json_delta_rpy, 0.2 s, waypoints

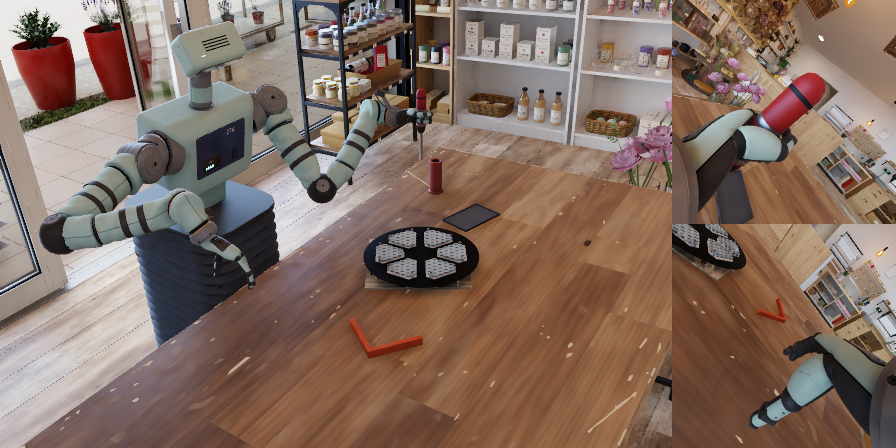R 454 -320 148, 1 0 -100, 98 17 1, 81, tips 13 -11 103, 18 87 105, 3 89 105. L 535 432 291, 85 -53 0, -53 -84 6, 0, tips 29 -55 86, 17 -30 59, 4 -29 57. Base. Camera 1488 -1212 1007, -55 68 -48, 80 60 -7

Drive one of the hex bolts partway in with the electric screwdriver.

{"right": {"position": {"x": -0.2, "y": 0.2, "z": 0.2}, "thumb": {"thumb_x": 0.1, "thumb_y": -0.1, "thumb_z": 0.0}, "index": {"index_x": 0.0, "index_y": 1.4, "index_z": -0.8}, "middle": {"middle_x": 0.0, "middle_y": 0.2, "middle_z": 0.0}}, "left": {"position": {"x": 7.1, "y": -94.1, "z": 1.0}, "rotation": {"roll": 0.0, "pitch": 0.2, "yaw": -12.5}, "thumb": {"thumb_x": -0.8, "thumb_y": -4.7, "thumb_z": -3.0}, "index": {"index_x": 1.2, "index_y": -7.5, "index_z": -14.4}, "middle": {"middle_x": 1.0, "middle_y": -8.0, "middle_z": -10.0}}, "base": {"forward": 0.0, "left": 0.1, "turn_left": 0.0}}
